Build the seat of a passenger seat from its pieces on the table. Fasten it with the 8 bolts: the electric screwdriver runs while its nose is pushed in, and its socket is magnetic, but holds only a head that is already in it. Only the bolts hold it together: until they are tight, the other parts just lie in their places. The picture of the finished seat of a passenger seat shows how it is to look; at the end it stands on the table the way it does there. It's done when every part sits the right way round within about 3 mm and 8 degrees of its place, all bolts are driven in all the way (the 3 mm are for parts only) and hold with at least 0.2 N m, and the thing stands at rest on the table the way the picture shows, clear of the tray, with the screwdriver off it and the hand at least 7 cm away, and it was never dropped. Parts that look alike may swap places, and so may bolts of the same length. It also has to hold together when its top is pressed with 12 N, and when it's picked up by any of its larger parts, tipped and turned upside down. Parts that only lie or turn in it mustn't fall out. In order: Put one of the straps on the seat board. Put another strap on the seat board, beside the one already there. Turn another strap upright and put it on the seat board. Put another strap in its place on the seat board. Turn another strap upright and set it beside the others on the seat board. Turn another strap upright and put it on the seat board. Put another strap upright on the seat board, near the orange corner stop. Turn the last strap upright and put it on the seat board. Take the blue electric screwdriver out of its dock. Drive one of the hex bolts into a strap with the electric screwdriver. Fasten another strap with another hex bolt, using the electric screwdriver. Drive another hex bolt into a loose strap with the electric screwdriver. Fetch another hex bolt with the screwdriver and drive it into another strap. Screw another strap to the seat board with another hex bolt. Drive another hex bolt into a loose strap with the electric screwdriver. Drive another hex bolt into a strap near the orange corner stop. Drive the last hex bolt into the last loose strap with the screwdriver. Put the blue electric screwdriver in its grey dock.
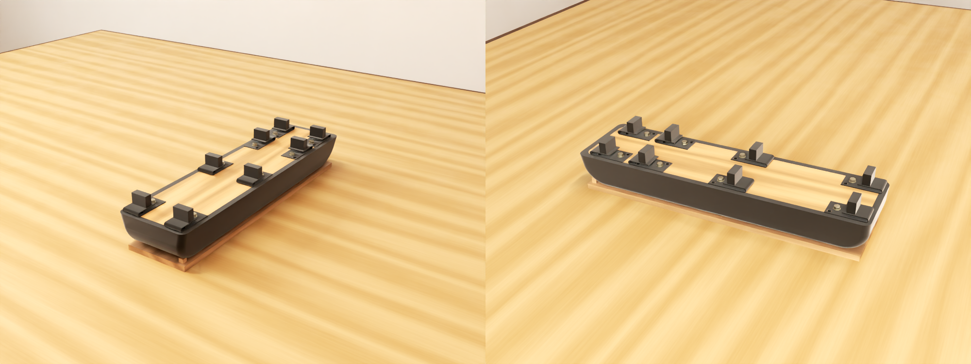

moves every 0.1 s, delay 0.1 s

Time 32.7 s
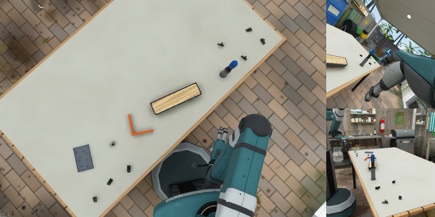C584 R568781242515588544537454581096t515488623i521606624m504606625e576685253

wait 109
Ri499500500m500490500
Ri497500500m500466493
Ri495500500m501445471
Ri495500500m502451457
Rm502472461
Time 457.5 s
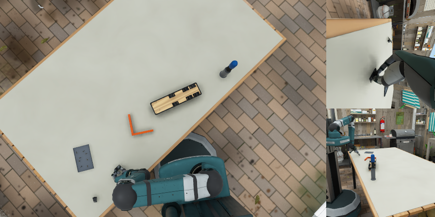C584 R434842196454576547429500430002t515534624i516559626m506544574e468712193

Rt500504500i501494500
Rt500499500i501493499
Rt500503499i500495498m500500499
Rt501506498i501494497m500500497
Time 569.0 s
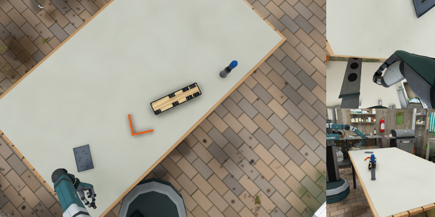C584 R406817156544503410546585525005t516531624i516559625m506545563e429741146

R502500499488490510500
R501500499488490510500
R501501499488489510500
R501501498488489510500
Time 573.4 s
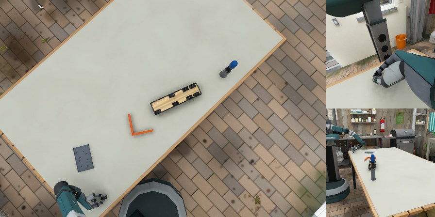C584 R413840155581558513511506401005t516531624i516559625m506545563e423756136

hold
Rt500510497
Rt500509498i500492497
Rt500504499i500497499
Rt500499500i500501500
Rt500497500i500503500
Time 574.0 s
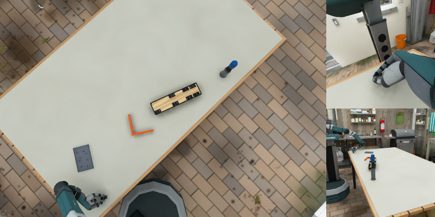C584 R413840155581558513511506401006t516531624i516559625m506545563e423756136

Rt500497500i500503500
hold
Ri500504500m500500501
Rt500501500m500499505
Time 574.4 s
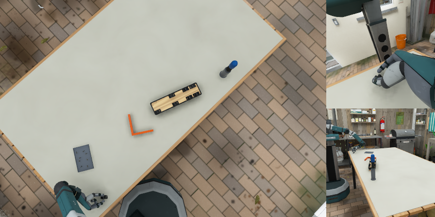C584 R413840155581558513511506401011t516528624i516562625m506545563e423756136

Rt499499500i499505500m500499504
Rm500499507
Rt499498500
R501499500i500501500
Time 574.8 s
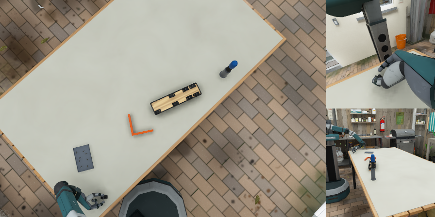C584 R413840155581558513511506401013t515527624i515567625m506543569e423756136

R501497500t500498500i500501500m500501503
R500494498i500501500m500500502
R499491496500499500500t500498500i500502500m500500502
R497489491500497500500i500501500m500500502
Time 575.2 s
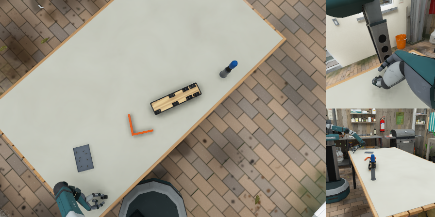C584 R413839154581558513511507401016t515525624i515569625m506544572e423754136

R495487486500496500500
R494488483500495500500
R495489483500495500500t500499500
R497492487500496500500
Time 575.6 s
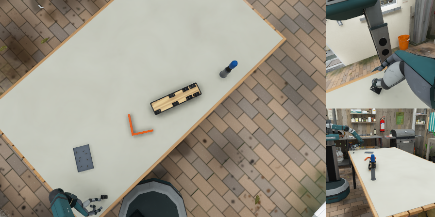C584 R411834148579558518518507402017t515524624i515570625m506544574e420745133

R499495492
R500498497
hold
R500500500499500500500
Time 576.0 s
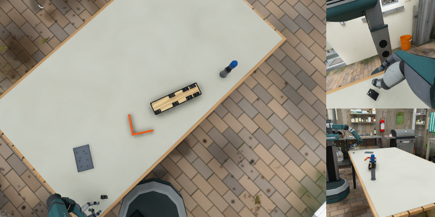C584 R410832145579558521521507402018t515524624i515570625m506544574e418741130

R500500500
hold
hold
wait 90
B496500500
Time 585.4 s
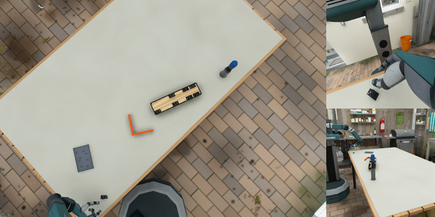C584 R410832145579558520521506402018t515524624i515570625m506544574e418742130

B485500500
B471500500
B457500500
B447500500
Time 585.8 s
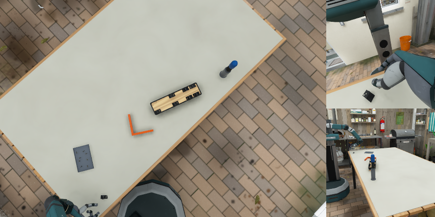C584 R406832141579558520521506402018t515524624i515570625m506544574e413742126

B442500500
B441500500
B442500500
B449500500
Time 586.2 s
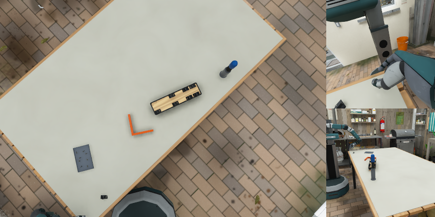C584 R388832124579558520521506402018t515524624i515570625m506544574e396742109

B459500500
R502500501500500500500 B472500500
B487500500
hold
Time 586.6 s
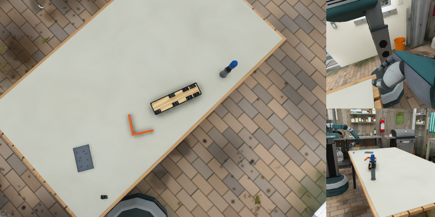C584 R375832111579558521521506402018t515524624i515570625m506544574e383742097

hold
hold
hold
R500499500
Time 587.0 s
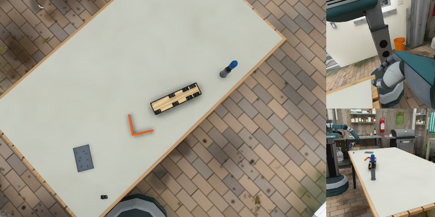C584 R375832111579558520521506402018t515524624i515570625m506544574e382742096

hold
hold
hold
hold
hold
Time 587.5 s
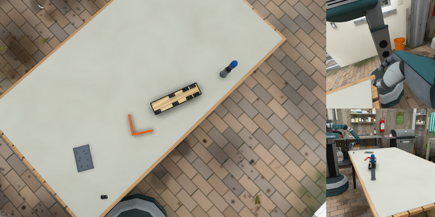C584 R375832111579558520521506402018t515524624i515570625m506544574e382742096

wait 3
R501500501501501500500
R502499502504503501500
R504499504507505502500
R506498506510507502500
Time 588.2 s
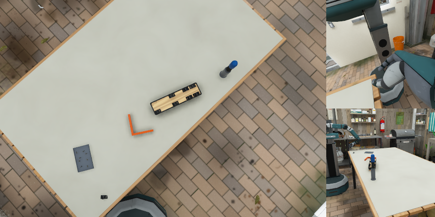C584 R376832112579557521518510402018t515524624i515570625m506544574e383740097

R508497508512510502500
R508496509514511503500
R509497509514512503500
R509497509514512502500
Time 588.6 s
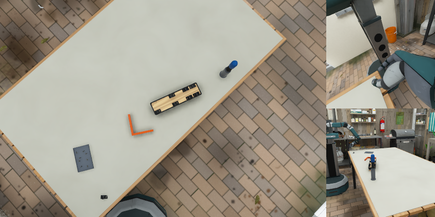C584 R379831115580557519503529404018t515524624i515570625m506544574e385732100

R509497509513513503500
R509496509513513503500
R510496509513513503500
R509497508512513503500
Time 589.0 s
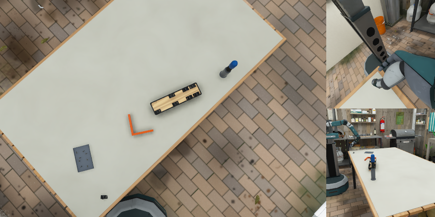C584 R383829119581556515484547413018t515524624i515570625m506544574e389722103

R509498509512514502500
R509498509512515502500
R509497509512514503500
R508497509511514503500
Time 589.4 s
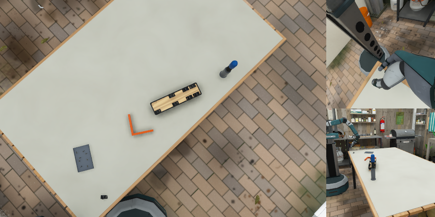C584 R387829122582557508465561429018t515524624i515570625m506544574e394714106

R508498509511515503500
R508499509511515503500
R509499509510515503500
R509499508510515503500
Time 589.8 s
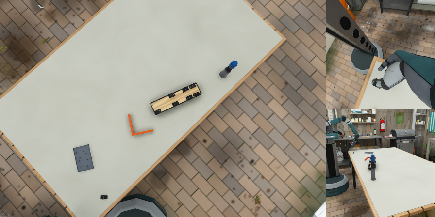C584 R390828126580560499448569449018t515524624i515570625m506544574e399707109

R508499509510515503500
R508500509510516503500
R509500509509516503500
R509500508509516503500
